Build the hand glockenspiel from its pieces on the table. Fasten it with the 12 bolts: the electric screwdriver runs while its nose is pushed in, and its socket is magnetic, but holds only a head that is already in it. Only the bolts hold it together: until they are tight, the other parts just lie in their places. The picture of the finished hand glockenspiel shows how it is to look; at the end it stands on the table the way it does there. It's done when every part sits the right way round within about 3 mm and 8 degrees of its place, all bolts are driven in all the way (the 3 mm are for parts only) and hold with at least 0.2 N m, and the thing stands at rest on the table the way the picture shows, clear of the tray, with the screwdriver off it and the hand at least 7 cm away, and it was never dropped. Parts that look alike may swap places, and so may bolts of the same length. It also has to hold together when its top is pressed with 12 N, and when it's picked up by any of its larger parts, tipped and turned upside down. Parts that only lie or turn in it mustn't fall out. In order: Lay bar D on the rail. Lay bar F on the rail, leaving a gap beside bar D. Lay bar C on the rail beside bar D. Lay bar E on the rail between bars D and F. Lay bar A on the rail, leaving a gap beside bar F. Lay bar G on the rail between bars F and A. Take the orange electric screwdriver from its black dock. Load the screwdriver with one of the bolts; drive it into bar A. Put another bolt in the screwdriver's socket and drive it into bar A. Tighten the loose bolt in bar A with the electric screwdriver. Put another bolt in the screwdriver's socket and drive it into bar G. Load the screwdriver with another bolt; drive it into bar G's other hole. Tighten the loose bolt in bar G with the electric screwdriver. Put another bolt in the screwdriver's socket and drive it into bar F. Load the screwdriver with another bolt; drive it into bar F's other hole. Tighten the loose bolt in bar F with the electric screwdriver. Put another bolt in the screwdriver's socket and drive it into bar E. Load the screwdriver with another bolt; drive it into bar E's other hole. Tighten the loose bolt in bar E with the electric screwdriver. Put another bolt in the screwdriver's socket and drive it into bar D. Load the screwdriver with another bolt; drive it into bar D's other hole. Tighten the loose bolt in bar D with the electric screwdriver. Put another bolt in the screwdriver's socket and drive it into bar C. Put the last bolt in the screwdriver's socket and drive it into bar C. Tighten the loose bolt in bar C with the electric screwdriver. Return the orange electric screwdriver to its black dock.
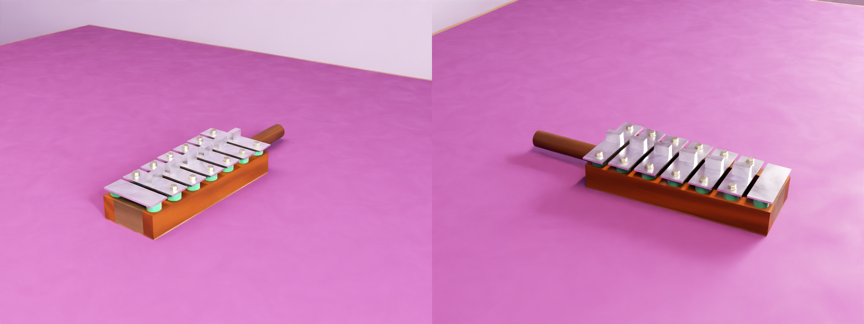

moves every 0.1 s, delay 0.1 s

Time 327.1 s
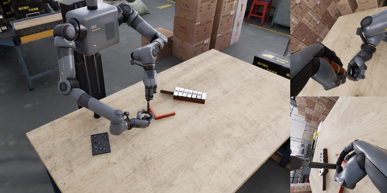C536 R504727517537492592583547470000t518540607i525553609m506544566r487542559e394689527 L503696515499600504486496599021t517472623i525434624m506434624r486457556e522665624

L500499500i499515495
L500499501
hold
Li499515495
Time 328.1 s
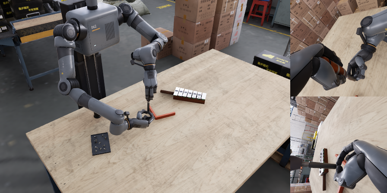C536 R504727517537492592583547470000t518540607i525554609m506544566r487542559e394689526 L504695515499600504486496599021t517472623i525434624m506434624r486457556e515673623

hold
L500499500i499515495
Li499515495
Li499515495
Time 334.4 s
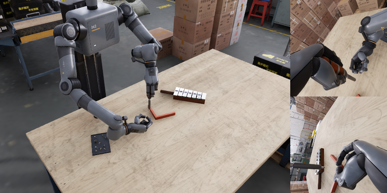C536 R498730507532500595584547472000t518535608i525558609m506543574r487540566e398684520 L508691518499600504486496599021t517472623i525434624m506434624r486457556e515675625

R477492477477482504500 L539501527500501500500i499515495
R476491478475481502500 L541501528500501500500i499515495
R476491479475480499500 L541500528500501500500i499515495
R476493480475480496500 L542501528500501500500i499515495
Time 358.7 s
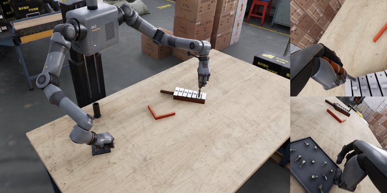C536 R449744465507599508586490550003t518533608i525560609m506543575r487540567e374673511 L586711569500600503493497600021t517472623i525435624m506434624r486457556e523671653

Li500514496
Li500514496
Li500514496
Li500514495
Li500514495
Li500514495
Lt504470488i500514496
Li500514496
Li500514496
Li500514495m499515494
Li500514495
Li500514495
Li500514496
Li500514496
Li500514496
R499502500502499502500 Li500514495
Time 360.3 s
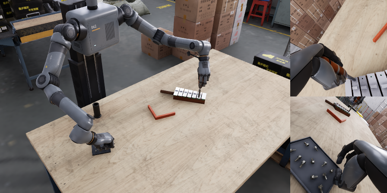C536 R449744465507599508586490550003t518533608i525560609m506543575r487540567e374673511 L586711569500600503493497600021t517472623i525435624m506433624r486457556e523671653

R498504501505497506500 Li500514495
R498506502507497508500 L500499500i500514495
R499505501507497508500 Li500514496
R500506500506497508500 Li500514496
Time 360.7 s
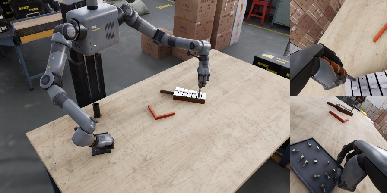C536 R448746466496598518585494553003t518533608i525560609m506543575r487540567e383672509 L586711569500600503493497600021t517472623i525435624m506433624r486457556e523671653

R501506500506497508500 Li500514496
R501506500505498506500 Li500514495
R500506500502499503500 Li500514495
R499505500 Li500514495
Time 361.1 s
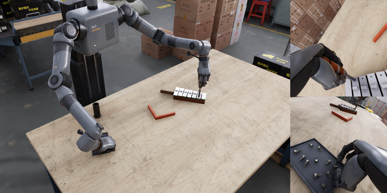C536 R448749466487596524583497555003t518533608i525560609m506543575r487540567e393670507 L586711569500600503493497600021t517472623i525435624m506433624r486457556e523671653

Li500514496
Rt499500500 Li500514496
Li500514496
Li500514495
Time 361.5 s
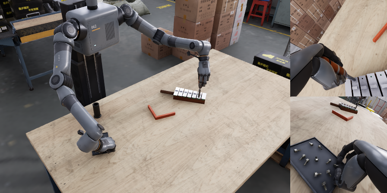C536 R448749466487596523583498555003t518533607i525560609m506543575r487540567e394670507 L586711570500600503493497600021t517472623i525434624m506433624r486457556e523671653

Ri500499500 Lt505470488i500514495
Rt500501499i500499499 Li500514495
Rt500504499i500497499m500500498r500500498 Li500514495
Ri500496498m500500497r500500497 Li500514495
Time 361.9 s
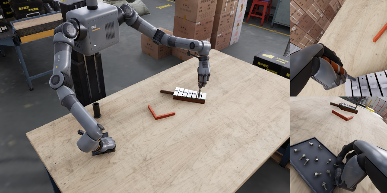C536 R448749466487596523583498555001t518534607i525559608m506543575r487540566e393670507 L586711570500600503493497600021t518472623i525434624m506434624r486457556e523671653

Rt500504499m500500497r500500497 Lt503470488i500514495
Rt500504499i500497499m500500497r500500497 Li500514496
R500501501m500500497r500500497 Li500514496
Rm500500497r500500497 Li500514496
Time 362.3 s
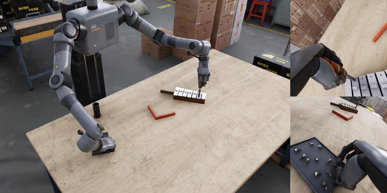C536 R448749466487596523583498555000t518538606i525555607m506544571r487540562e393670507 L586711570500600503493497600021t517472623i525434624m506434624r486457556e523671653

Rt500502500i500499500m500500497r500500497 Li500514495
Rm500500497r500500497 Li500514495
Rt500502499i500499500m500500497 Li500514495
Rt500502499i500498500m500500497r500501498 Li500514496
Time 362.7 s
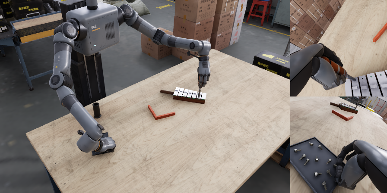C536 R448749466487596523583498555000t518539606i525554607m506544567r487540559e393671507 L586711570500600503493497600021t517472623i525434624m506434624r486457556e523671653

Rm500500497 Li500514496
Rm500501498r500501499 Li500514496
Rt500502500r500501499 Li500514495
R500501500i500499500m500501499r500501499 Li500514495
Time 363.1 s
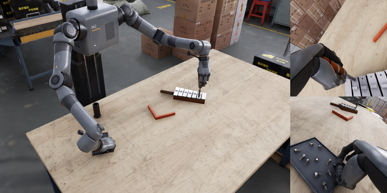C536 R448749466487596523583498555000t518540606i524553607m506544564r487542557e393671507 L586711570500600503493497600021t517472623i525434624m506434624r486457556e523671653

Rr500501499 Li500514495
Rt500503499 Li500514496
Li500514496
Li500514496
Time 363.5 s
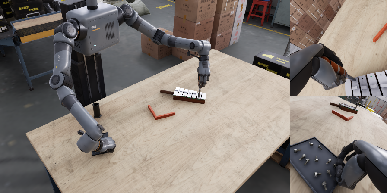C536 R448749466487596523583498555000t518540606i524552607m506545563r486543556e393670507 L586711570500600503493497600021t517472623i525434624m506434624r486457556e523671653

Li500514495
Ri500498500 Li500514495
Li500514495
Li500514496
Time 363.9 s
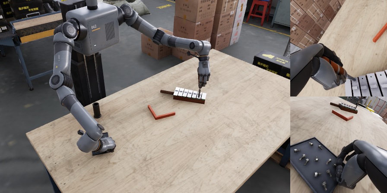C536 R448749466487596523583498555000t518540606i524552607m506545563r486543556e393670507 L586711570500600503493497600021t517472623i525434624m506434624r486457556e523671653

Li500514496
Li500514496
Re513517515 Li500514495
Li500514495
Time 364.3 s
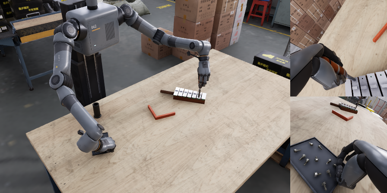C536 R448749466487596523583497555000t518540606i524552607m506545563r486543556e396673509 L586711569500600503493497600021t517472623i525434624m506434624r486457556e523671653

Rt500503499 Li500514495
Li500514496
Ri500498499 Lt503470488i500514496
Li500514496
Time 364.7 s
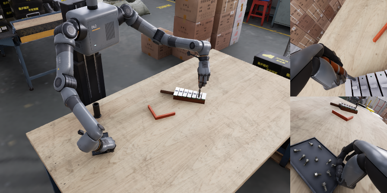C536 R448750466487596523583498555000t518541606i524552607m506545563r486543556e397675510 L586711570500600503493497600021t517472623i525434624m506434624r486457556e523671653

R499501500 Li500514495
Li500514495
Li500514495
Li500514495
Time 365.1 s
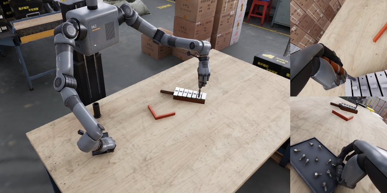C536 R448750466487596523583498555000t518541606i524552607m506545563r486543556e397675511 L586711570500600503493497600021t517472623i525435624m506434624r486457556e523671653

Li500514495
Li500514496
Li500514496
Li500514496
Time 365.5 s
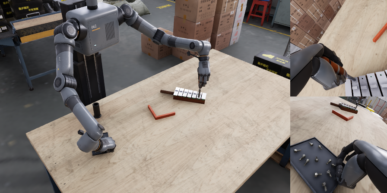C536 R448750466487596523583498555000t518541606i524552607m506545563r486543556e397675511 L586711570500600503493497600021t517472623i525434624m506433624r486457556e523671653

Li500514495
Li500514495
Li500514495
Li500514495
Li500514495
Li500514496
Li500514496
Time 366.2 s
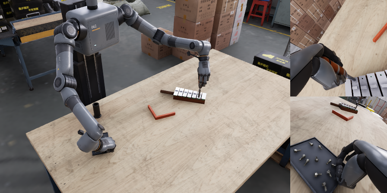C536 R448750466487596523583498555000t518541606i524552607m506545563r486543556e396675511 L586711570500600503493497600021t517472623i525435624m506433624r486457556e523671653

Li500514496
Li500514495
Li500514495
Li500514495
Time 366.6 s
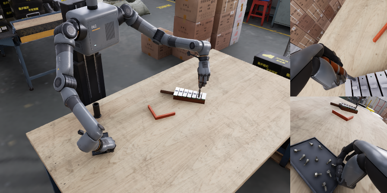C536 R448750466487596523583498555000t518541606i524552607m506545563r486543556e396675511 L586711570500600503493497600021t517472623i525435624m506433624r486457556e523671653

Li500514495
Li500514495
Li500513496
Li500513496
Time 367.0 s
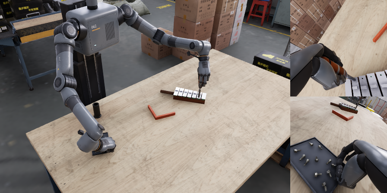C536 R448750466487596523583498555000t518541606i524552607m506545563r486543556e396675511 L586711570500600503493497600021t517472623i525435624m506433624r486457556e523671653

Li500514496
Li500514495
Rt500501500m500500501r500500501 Li500514495
Rt500497500i500502500m500499505r500499504 Li500514495
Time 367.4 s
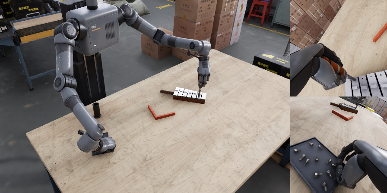C536 R448750466487596523583498555000t518541606i524552607m506545563r486543556e397675511 L586711570500600503493497600021t517472623i525434624m506433624r486457556e523671653

Rt500493501i501506501m500499509r500498508 Li500513496
Rt499492502i500507502m500501508r500500507 Li500513496
Rt499492502i501506502m500500506r500499506 Li500513496
Rt498493502i500503501m500500504 Li500514495
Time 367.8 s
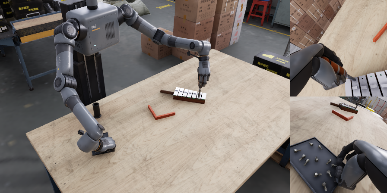C536 R448750466487596523583498555000t518536607i525558609m506544572r487542564e396675511 L586711570500600503493497600021t517472623i525434624m506433624r486457556e523671653

Rt498494501 Li500514495
Rt498494501m500500501 Li500514496
Li500513496
Li500513496
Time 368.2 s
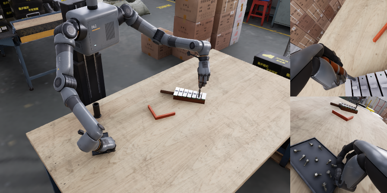C536 R448749466487596523583498555004t518532607i525560609m506544575r487540566e396675511 L586711570500600503493497600021t517472623i525434624m506433624r486457556e523671653

R499498499 Li500514495
R499492499t499498501 Li500514495
R500488499t500500501 Li500514496
R502486498t501503500 Li500513496
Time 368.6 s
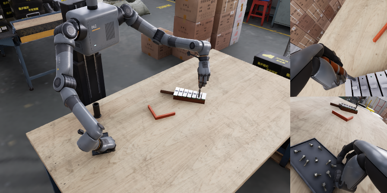C536 R448747466487596523583498555007t516529608i525560609m506544575r487540566e394675511 L586711569500600503493497600021t517472623i525435624m506434624r486457556e523671653

R503489498 Li500513496
Li500514495
Li500514495
Li500514496
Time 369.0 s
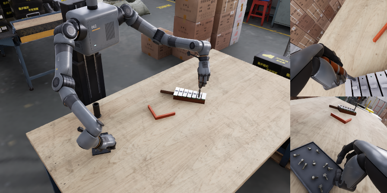C536 R449744465487596523583498555004t517532608i525560609m506544575r487540566e394675510 L586711569500600503493497600021t517472623i525434624m506433624r486457556e523671653

Li500513496
Li500513496
Li500514495
Li500514495
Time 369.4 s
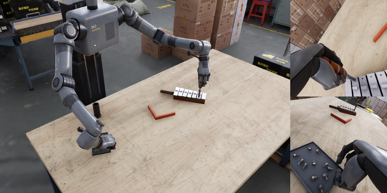C536 R449744465487596524583498555004t517532608i525560609m506544575r487540566e394675510 L586711569500600503493497600021t517472623i525434624m506433624r486457556e523671653

Li500514496
Li500513496
Li500513496
Li500514496
Li500514496
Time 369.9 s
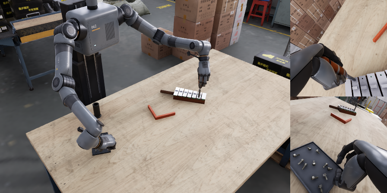C536 R449744465487596524583498555004t517532608i525560609m506544575r487540566e394675510 L586711569500600503493497600021t517472623i525434624m506433624r486457556e523671653

Li500514496
Li500513495
Li500513495
Li500513495
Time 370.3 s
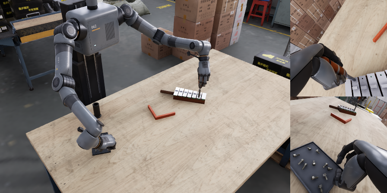C536 R449744465487596524583498555004t517532608i525560609m506544575r487540566e394675510 L586711569500600503493497600021t517472623i525434624m506433624r486457556e523671653

Li500513496
Li500513496
Li500513496
Li500513496m499515493
Li500513496
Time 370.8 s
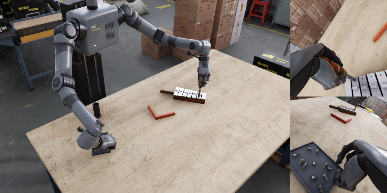C536 R449744465487596524583498555004t517532608i525560609m506544575r487540566e394675510 L586711569500600503493497600021t517472623i525434624m506433624r486457556e523671653

Li500513496
Li500513496
Li500513496
Li500513496
Li500513496
Li500513496
Li500513496
Li500513496
Li500513496
Li500513496
Li500513496
Li500513496
Li500513496
R495499501497500498500 Li500513496
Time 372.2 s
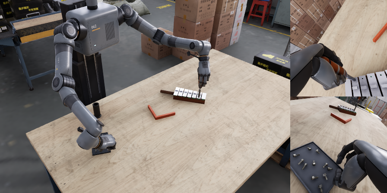C536 R449744465487596524583498555004t517532608i525560609m506544575r487540566e394675510 L586711569500600503493497600021t517472623i525434624m506433624r486457556e523671653

R488498502494501496500 Li500513496
R479497504491502494500 Li500513496
R472496505487503491500 Li500513496
R475500505488502492500 Lt504470488i500513496
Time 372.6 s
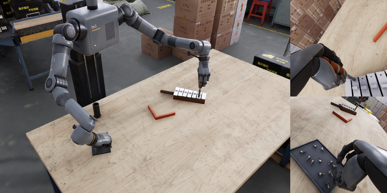C536 R441743466496599510585498553004t517532608i525560609m506544575r487540566e377680517 L586711569500600503493497600021t517472623i525434624m506433624r486457556e523671653

R484504503493501495500 Li500513496
R493505501497501497500 Li500513496
Li500513496
Li500513496
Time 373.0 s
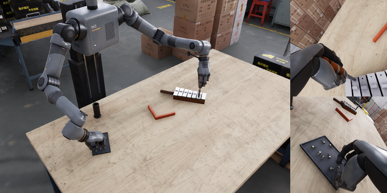C536 R437744467502600503585497552004t517532608i525560609m506544575r487540566e370682522 L586711569500600503493497600021t517472623i525434624m506433623r486457556e523671653

Li500513496
Li500513496
Li500513496
Li500513496
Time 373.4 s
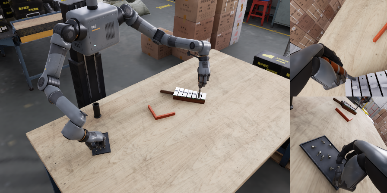C536 R437744467502600503585497552004t517532608i525560609m506544575r487540566e370682522 L586711569500600503493497600021t517472623i525434624m506433623r486457556e523671653

Li500513496
Li500513496
Li500513496
Li500513496
Li500513496
Li500513496
Lt503470488i500513496
Li500513496
Li500513496
Li500513496
Li500513496
Li500513496
Li500513496
Li500513496
Li500513496
Li500513496
Li500513496
Li500513496
Li500513496
Li500513496
Li500513496
Li500513496
Li500513496
Li500513496
Li500513496
Li500513496
Li500513496m499516493
Li500513496
R499500501500500501500 Li500513496
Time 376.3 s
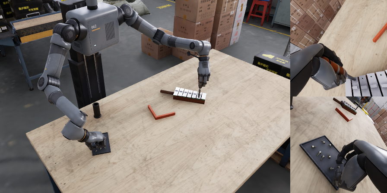C536 R437744467502600503585497552004t517532608i525560609m506544575r487540566e370682522 L586711569500600503493497600021t517472623i525434624m506433624r486457556e523671653

R498503502502499505500 Li500513496
R498506502503499509500 Li500513496
R498506501504499510500 Li500513496
R499505501504499510500 Li500513496
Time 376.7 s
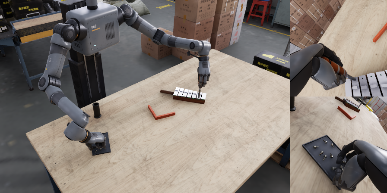C536 R436746468491599507584504553004t517532608i525560609m506544575r487540566e373681519 L586711569500600503493497600021t517472623i525434624m506433624r486457556e523671653

R500506500504499510500 Li500513496
R501507500504499509500 Li500513496
R501506500502499505500 Li500513496
R500505500 Li500513496
